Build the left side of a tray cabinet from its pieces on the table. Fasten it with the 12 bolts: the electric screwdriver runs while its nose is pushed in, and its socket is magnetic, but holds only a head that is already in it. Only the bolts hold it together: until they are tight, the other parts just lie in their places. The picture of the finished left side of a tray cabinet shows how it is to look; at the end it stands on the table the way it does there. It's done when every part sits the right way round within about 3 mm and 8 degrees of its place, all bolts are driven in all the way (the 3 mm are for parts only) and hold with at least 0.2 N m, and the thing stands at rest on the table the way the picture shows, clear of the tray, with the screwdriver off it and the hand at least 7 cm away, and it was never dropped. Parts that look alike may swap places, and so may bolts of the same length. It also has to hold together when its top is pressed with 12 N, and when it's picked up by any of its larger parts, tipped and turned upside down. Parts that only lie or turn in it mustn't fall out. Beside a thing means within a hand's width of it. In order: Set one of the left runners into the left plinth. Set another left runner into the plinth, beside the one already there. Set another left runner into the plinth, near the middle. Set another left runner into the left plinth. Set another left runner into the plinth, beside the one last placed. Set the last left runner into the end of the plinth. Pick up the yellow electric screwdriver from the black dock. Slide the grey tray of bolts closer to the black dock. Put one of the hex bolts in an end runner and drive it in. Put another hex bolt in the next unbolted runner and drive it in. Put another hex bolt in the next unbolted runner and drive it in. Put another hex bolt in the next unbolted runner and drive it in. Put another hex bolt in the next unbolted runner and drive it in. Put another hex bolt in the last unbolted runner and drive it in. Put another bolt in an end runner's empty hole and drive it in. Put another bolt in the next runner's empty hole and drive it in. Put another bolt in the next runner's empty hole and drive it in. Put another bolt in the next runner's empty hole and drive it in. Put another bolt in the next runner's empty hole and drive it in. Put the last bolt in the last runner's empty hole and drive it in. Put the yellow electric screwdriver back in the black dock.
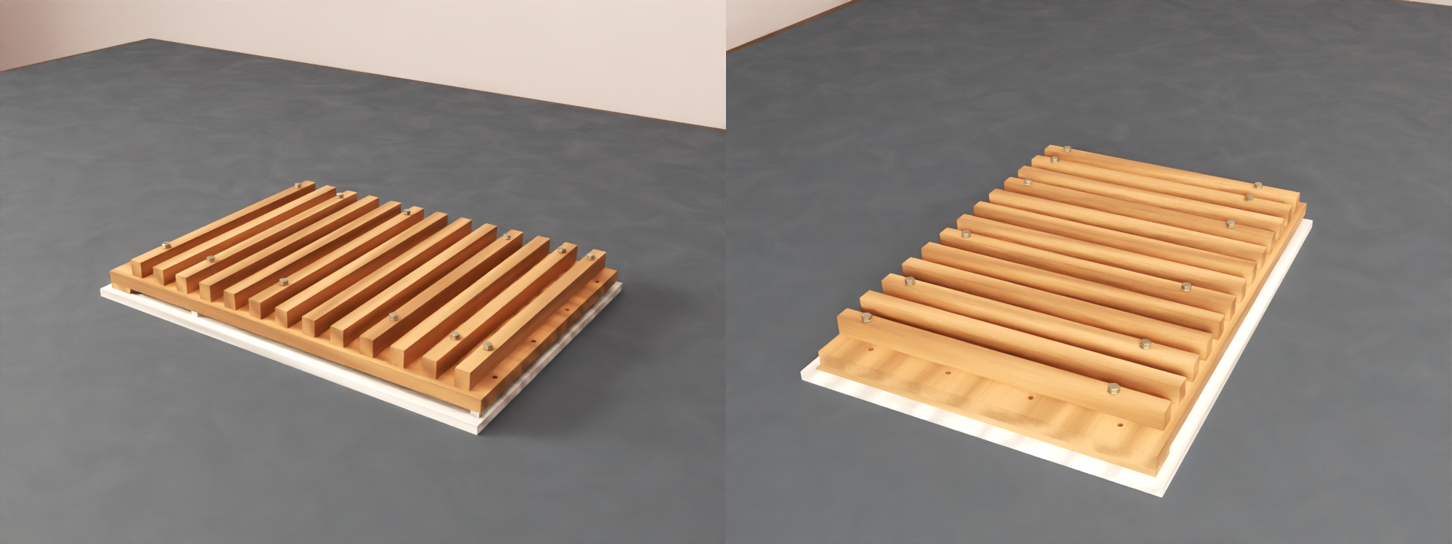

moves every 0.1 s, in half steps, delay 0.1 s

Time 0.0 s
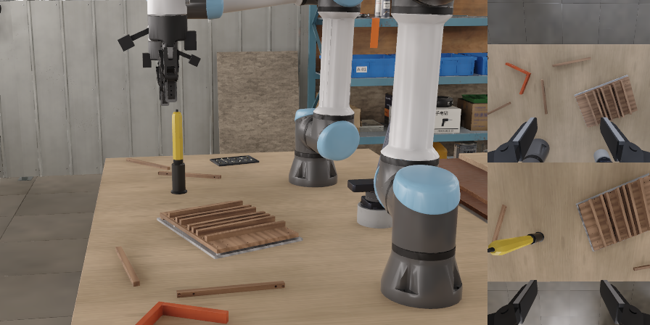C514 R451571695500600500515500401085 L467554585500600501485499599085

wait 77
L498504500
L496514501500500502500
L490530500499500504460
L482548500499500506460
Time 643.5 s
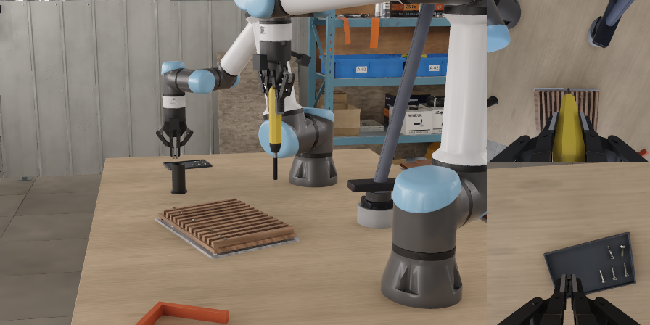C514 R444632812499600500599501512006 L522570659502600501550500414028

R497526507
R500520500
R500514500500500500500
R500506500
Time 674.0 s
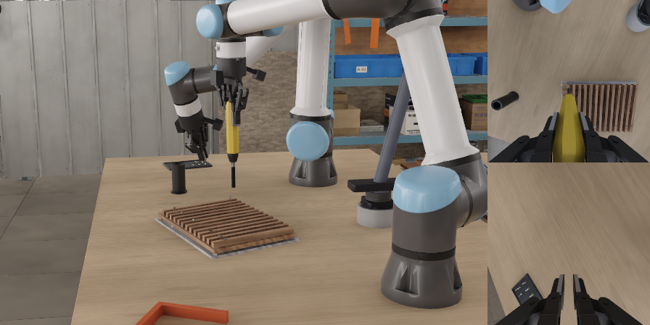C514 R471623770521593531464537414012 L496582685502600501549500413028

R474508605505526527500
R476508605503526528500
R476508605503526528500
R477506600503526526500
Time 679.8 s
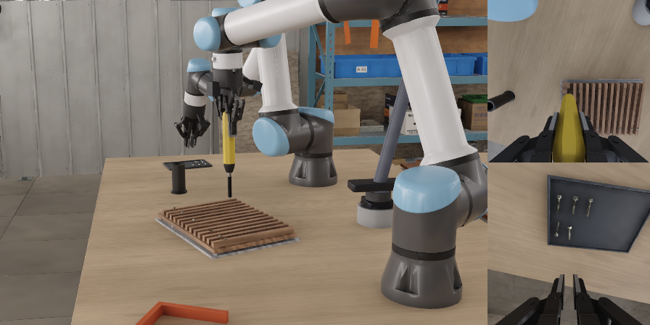C514 R456627835485595527411500454012 L493588684502600500549500413028

hold
hold
hold
hold
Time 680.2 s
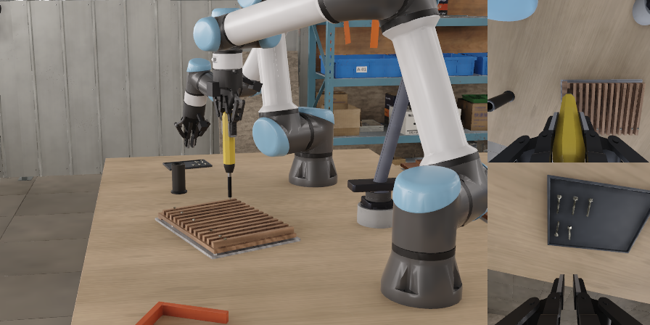C514 R456627835485595527411500454012 L493588684502600500550500413028

hold
hold
hold
hold
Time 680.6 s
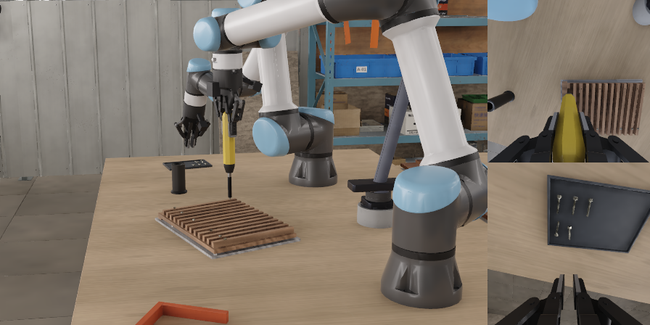C514 R456627835485595527411500454012 L493588684502600500550500413028

L500508500
hold
hold
hold
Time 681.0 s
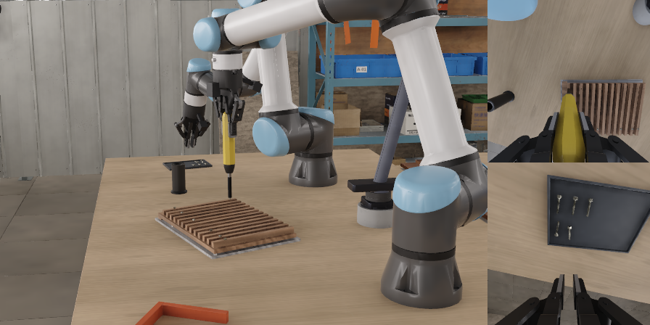C514 R456627835485595527411500454012 L493589684502600500550499413028

hold
L500508498
hold
hold
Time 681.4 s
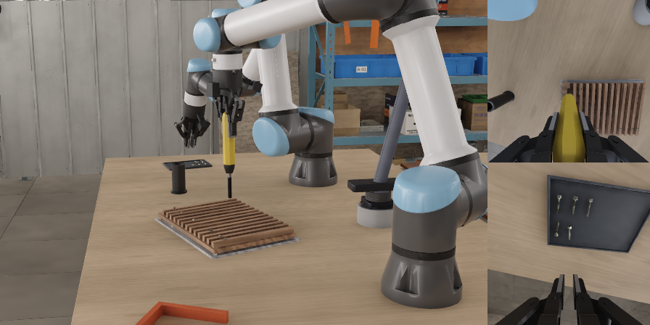C514 R456627835485595527411500454012 L493589684502600501549500413028

L502508500
hold
hold
hold
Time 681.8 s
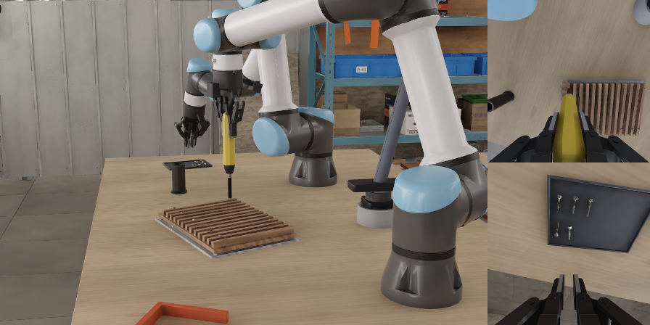C514 R456627835485595527411500454012 L494589684502600501550500413028

L500508500
hold
hold
hold
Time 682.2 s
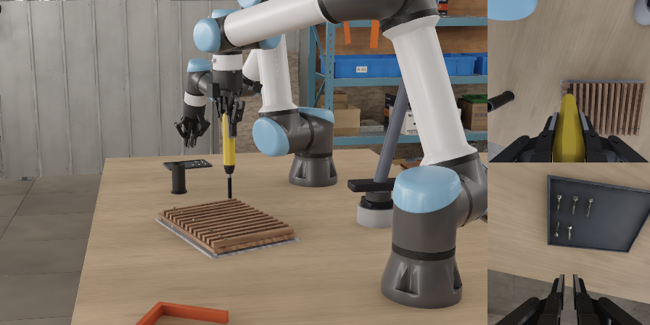C514 R456627835485595527411500454012 L493589684502600500550500413028

hold
L500508500
hold
hold
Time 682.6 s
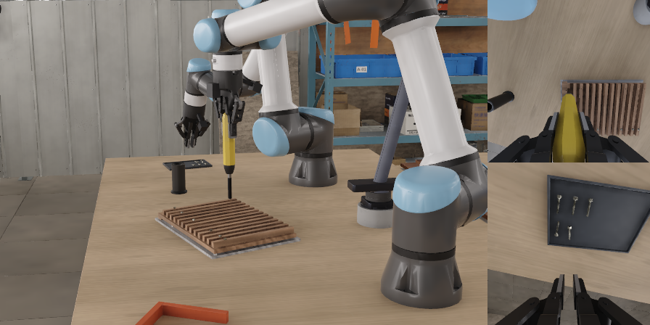C514 R456627835485595527411500454012 L493589684502600500550499413028

hold
L500508498
hold
hold
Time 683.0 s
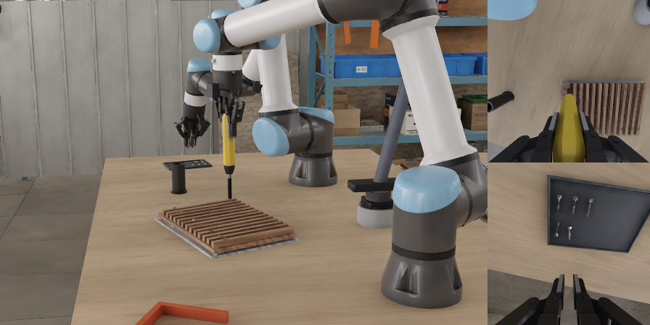C514 R456627835485595527411500454012 L493589684502600501549500413028

L502508500
hold
hold
hold
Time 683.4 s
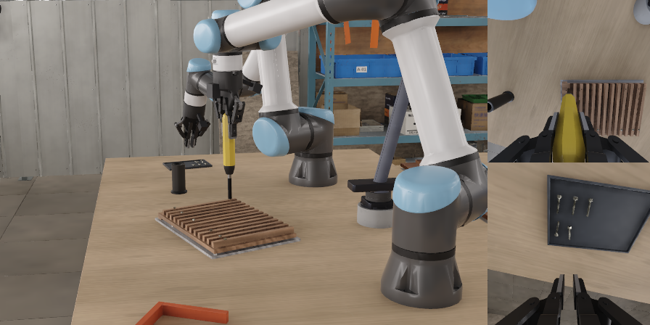C514 R456627835485595527411500454012 L494590684502600501550500413028

L500508500
hold
hold
hold
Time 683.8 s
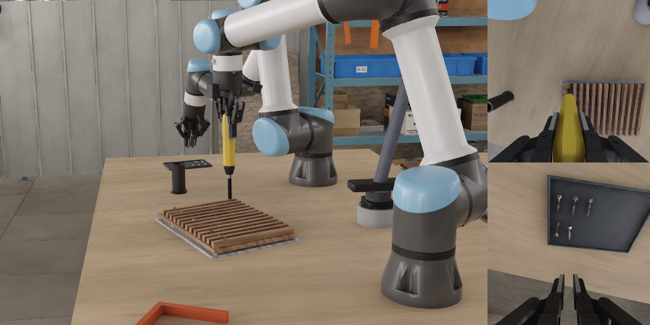C514 R456627835485595527411500454012 L493590684502600500550499413028

hold
L500508500
hold
hold
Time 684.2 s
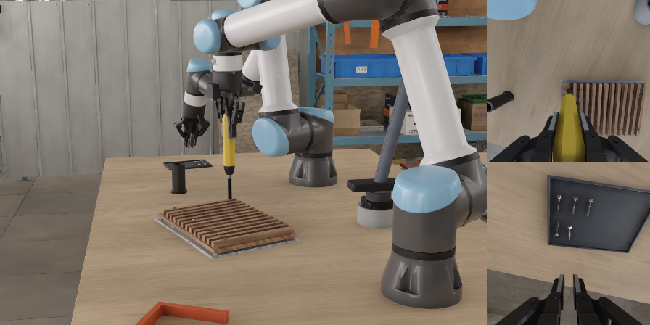C514 R456627835485595527411500454012 L493590684502600500550499413028

L502508498
hold
hold
L500508500
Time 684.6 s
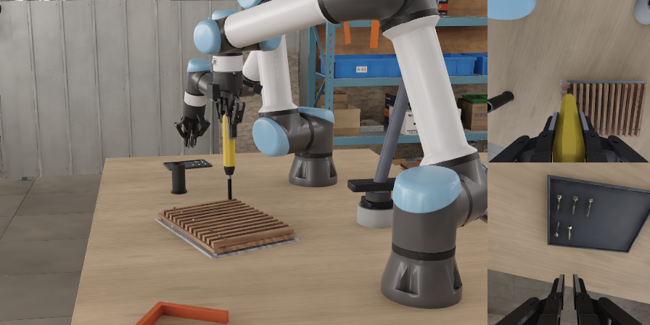C514 R456627835485595527411500454012 L494590684502600501549500413028

hold
hold
hold
hold
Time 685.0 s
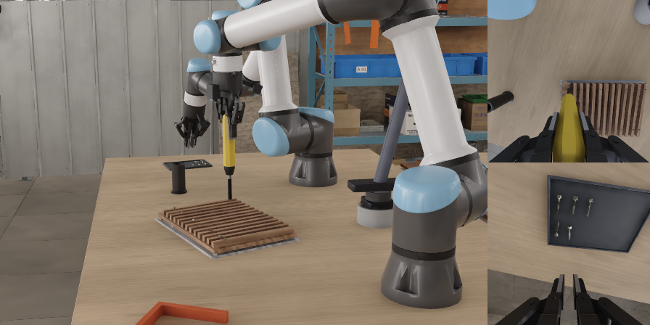C514 R456627835485595527411500454012 L494590684502600501550500413028

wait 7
L500510500
hold
L500508500
hold
hold
hold
hold
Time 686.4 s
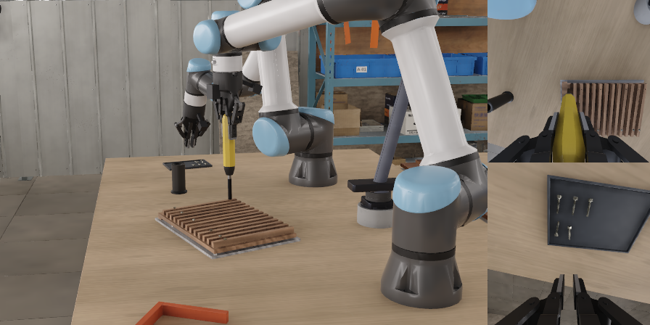C514 R456627835485595527411500454012 L493590684502600500550499413028

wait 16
R502500498502502502500 L500496498
R506502491507502503500 L500474500
R512506477513500506503 L500462500
R518512466520500510503 L500462500
R524516457527500515496 L503474495
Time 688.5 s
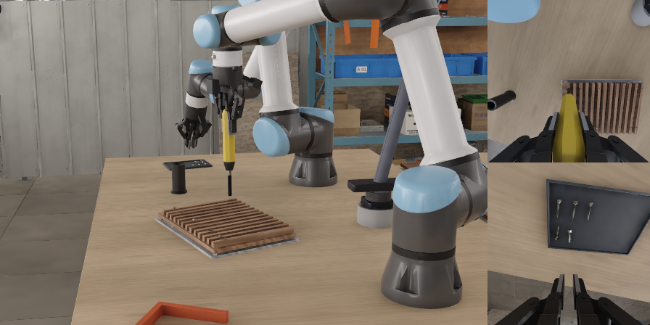C514 R457628832483593532411500454015 L493586684502600501549500413028

R526520454532500516500 L508486490
R523522461527502513500 L517488482
R517524470520502510500 L531486470
R509518482513500506500 L545484457
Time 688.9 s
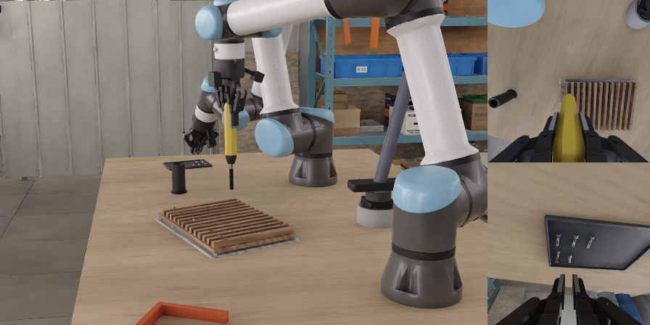C514 R462632823474583550411500455011 L495582682502600501549500413028

R502514491507500503500 L556480444
R500508498 L565478436
L569476434
R500502502 L569476434500500498500
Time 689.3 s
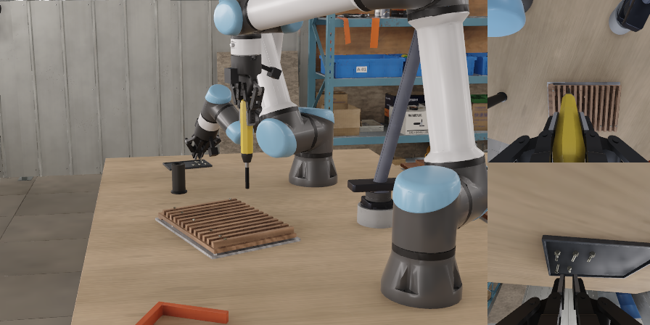C514 R463635821472579555411500455011 L507578670501600501550500413028

L567474436
R500500500 L564476441
L555482448
L545486459
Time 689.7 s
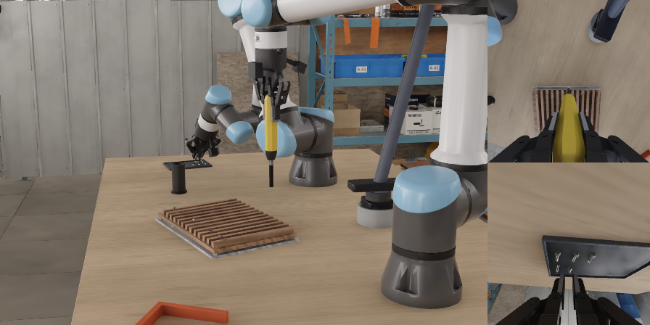C514 R463635821472579555411500455011 L521574656502600502550500413028

L529490472
L517492482
hold
hold
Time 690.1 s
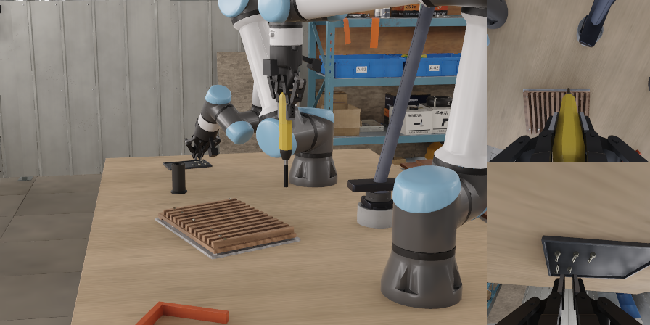C514 R463635821472578555411500455011 L528572649502600501550500413028

hold
L500498500
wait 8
R498500498
hold
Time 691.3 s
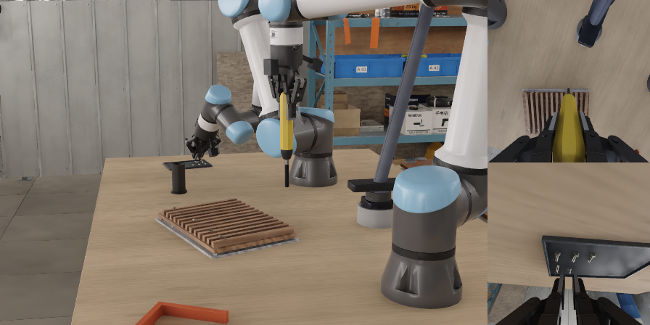C514 R463635821472579555411500455011 L529572649502600501550500413028

hold
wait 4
R500502498
R500504498
R500506498500502500500
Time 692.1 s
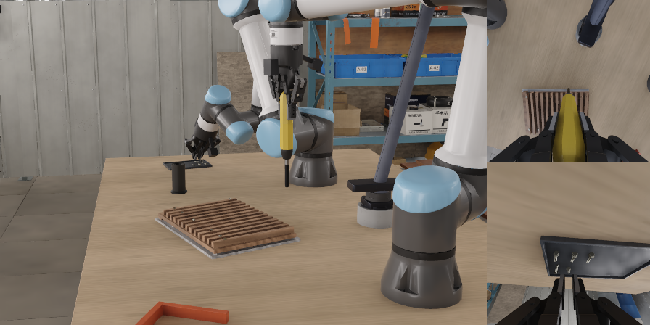C514 R463635820472579555411500455011 L529572649502600501550500413028

R498504498500506500500
R496502499500512500500
R496500499498516500500
R498500498500516500500
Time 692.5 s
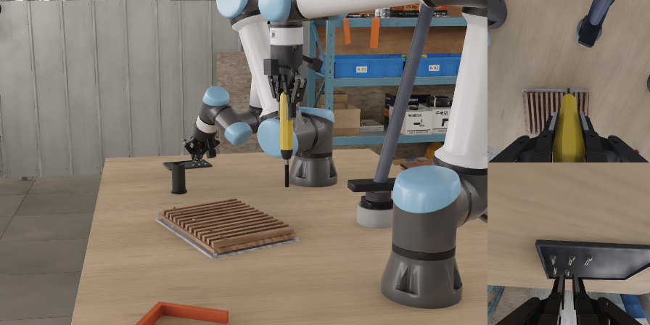C514 R462636820474578556409500459011 L529572649502600501550500413028

R498498498500512500500
hold
R500500498
hold
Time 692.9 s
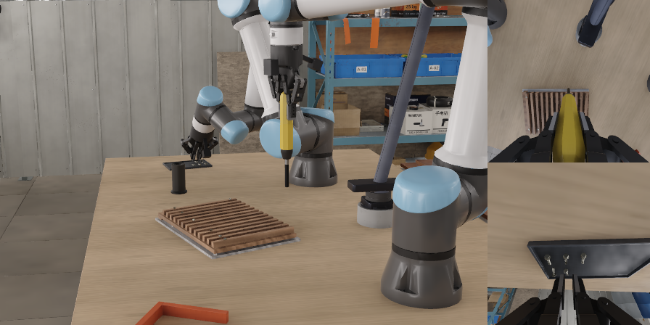C514 R462636820479579558406499467011 L529572649502600501549500413028

hold
hold
R500502500
R500504500
R500506500
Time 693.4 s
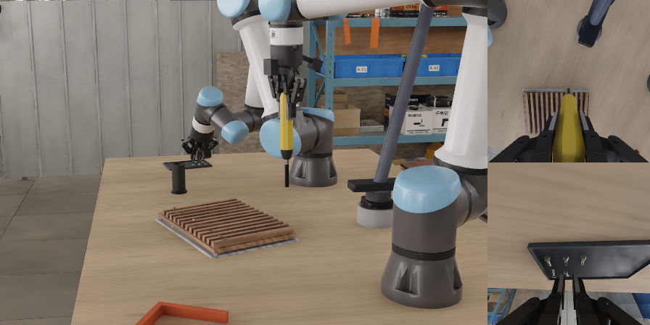C514 R462636820479579558406499467011 L529572649502600501550500413028

R500506500
R500506500
R500506500
R500506500
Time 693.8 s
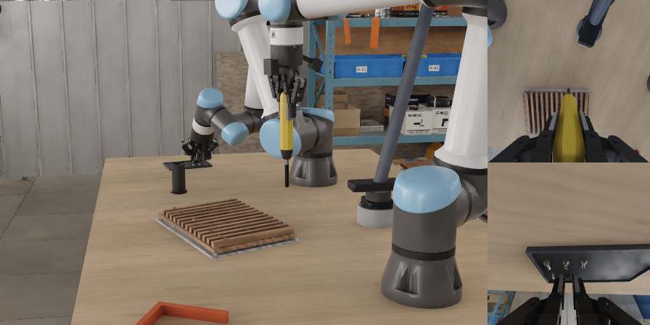C514 R462637820479579558406499467011 L529572649502600501550500413028

R500506500
R500508502500500498500
hold
hold
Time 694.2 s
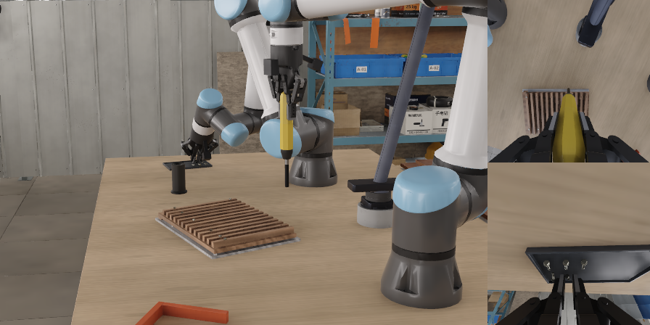C514 R462637820480579558406500467011 L529572649502600501550500413028

R500506500
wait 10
R500502502
R500500502
R500498502
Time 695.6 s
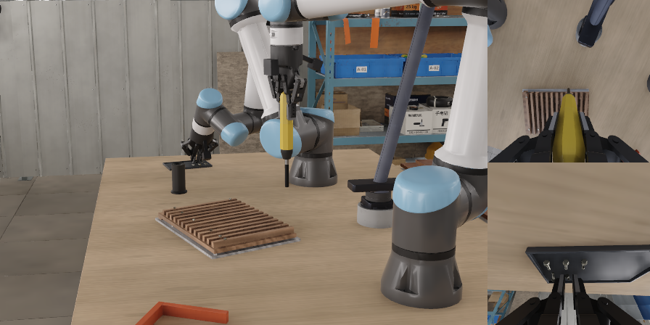C514 R462637820480579558406500467011 L529572649502600501550500413028

R498498502
R498498502
hold
hold
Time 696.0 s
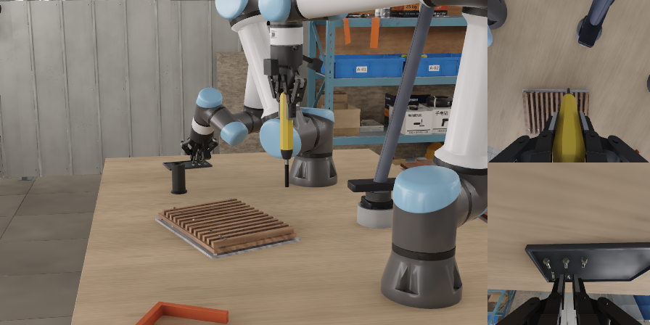C514 R462637820480579558406500467011 L529572649502600501550500413028

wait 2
R500502500
R500504500
R500506500
R500508500
hold
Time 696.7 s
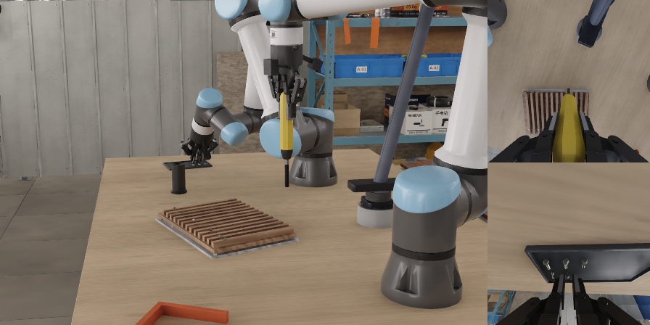C514 R462637820480579558406500467011 L529572649502600501550500413028

hold
hold
R500506500
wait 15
R500502500
R500496502
R499488504496500499500
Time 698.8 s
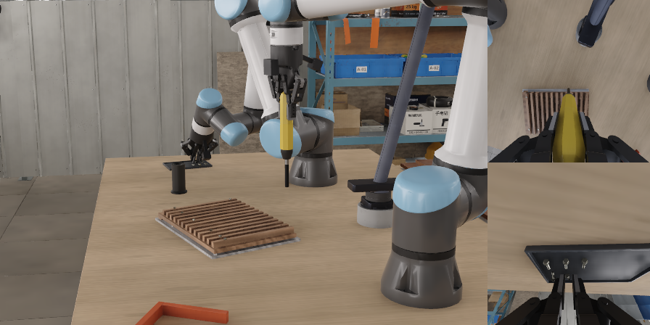C514 R462637820480579558406500467011 L529572649502600501550500413028

R496478511493498497504
R490470524484494493500
R485468538475490489497
R482472544469486488500
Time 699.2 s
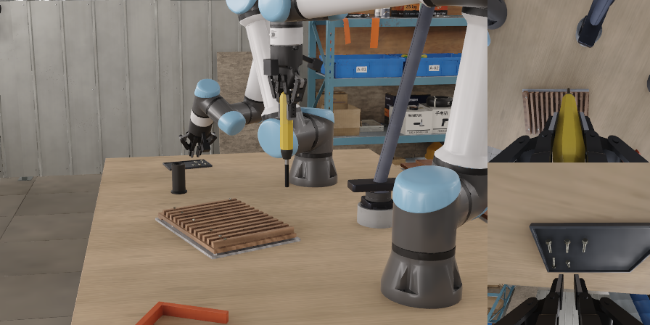C514 R460632824481584551407501464015 L529572649502600501550500413028

R482478544467486486500
R483484536471488489500
R489490525480492494500
R494494513489496498500
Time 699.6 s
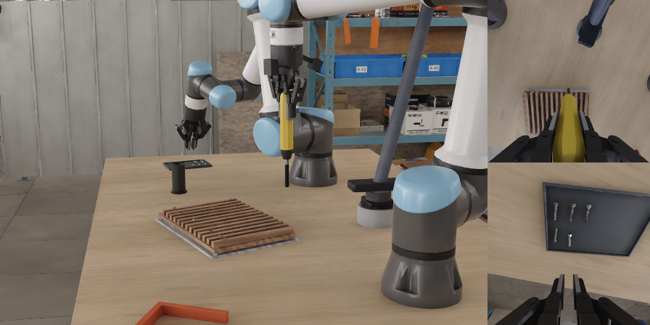C514 R456628833485594530410500455012 L529572649502600501550500413028

hold
hold
hold
hold
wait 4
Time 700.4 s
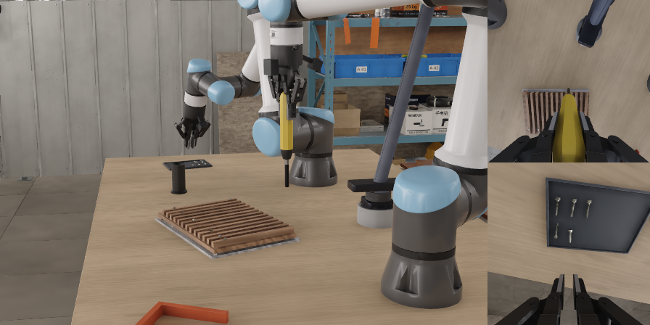C514 R456628834485595527411499455012 L529572649502600501549500413028

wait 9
R503502493504500501500
R505504485511500504503
R511508473520500508500
R517510464527502513495
R520516457529502515500
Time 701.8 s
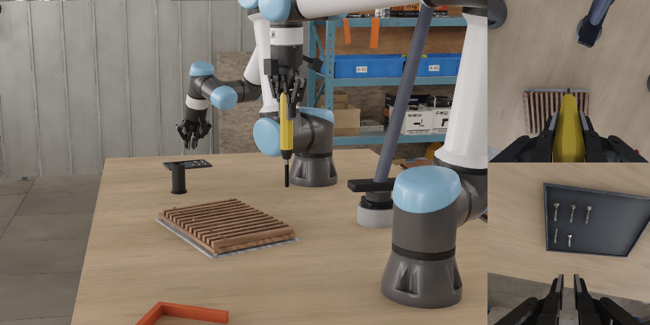C514 R457629831482592535411500455015 L529572649502600501550500413028

R520520457531502514500
R514522467525502511500
R510520478516500507500
R504516491507500505500
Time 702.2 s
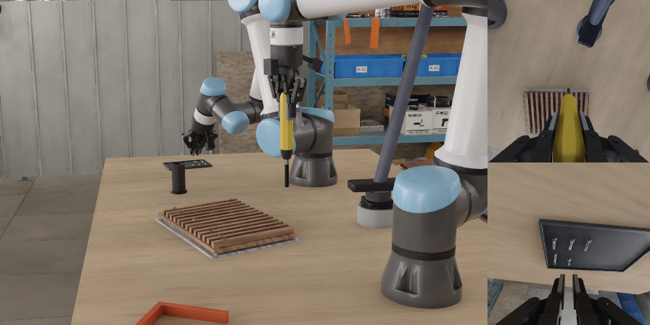C514 R461632822474581553410500456011 L529572649502600501549500413028

R500512498
hold
R500502500
hold
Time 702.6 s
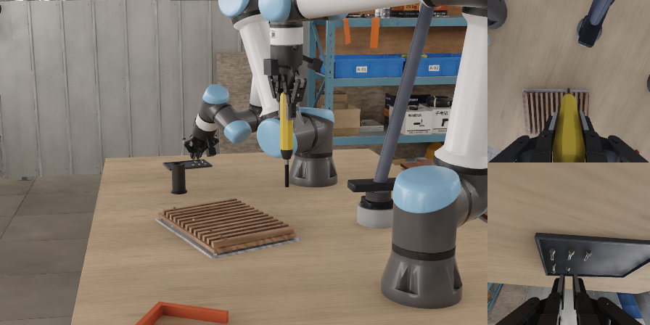C514 R462635821473579555410500456011 L529572649502600501550500413028

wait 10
R502500498
hold
hold
hold
hold
hold
R500502500
R500504500
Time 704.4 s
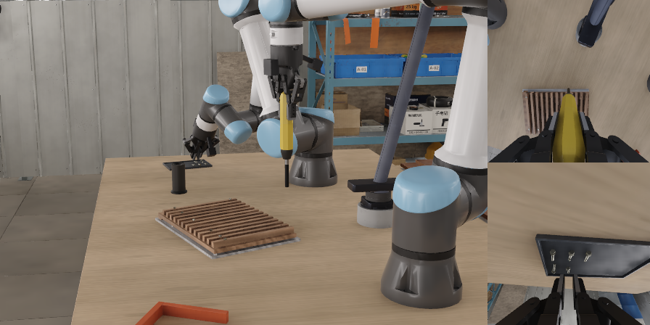C514 R462635821473579555410500456011 L529572649502600501550500413028

R500506500
R500506500
R500506500
R500506500
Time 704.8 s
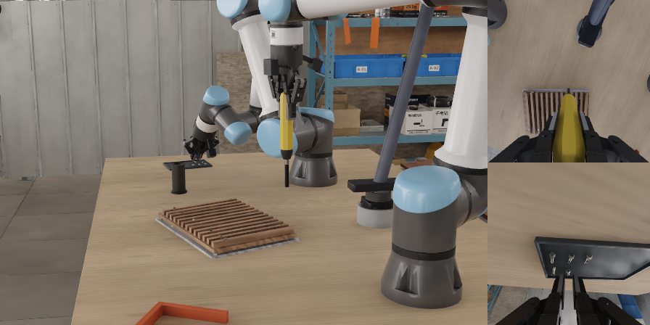C514 R462636821473579555410500456011 L529572649502600501550500413028

R500506500
R500506500
R500506500
R500506500
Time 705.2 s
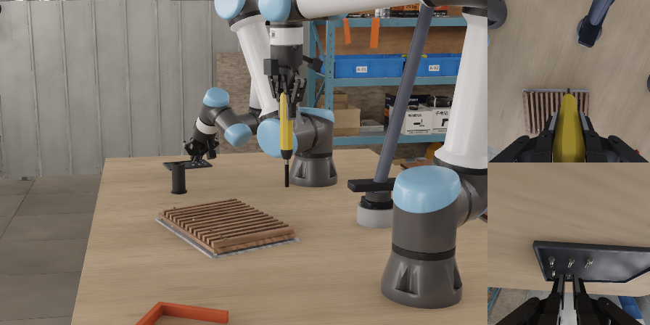C514 R462637821473579555410500456011 L529572649502600501550500413028

R500506500
R500508500
hold
R500506500500500498500
